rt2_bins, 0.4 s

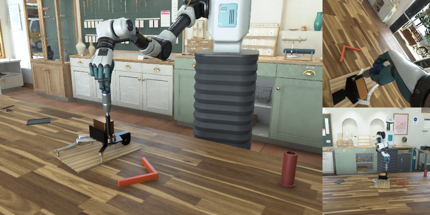R 647 -362 271, 3 -1 -100, 97 26 2, 24, tips 14 27 124, 23 64 125, 6 66 125, -10 43 56, -22 42 50. Base. Camera 1545 139 474, -92 -30 -27, -31 95 0

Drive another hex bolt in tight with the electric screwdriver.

0 128 128 125 128 128 128 233 128 128 128 128 128 128 128 128 128 128 128 128 128 128 128 128 128 128
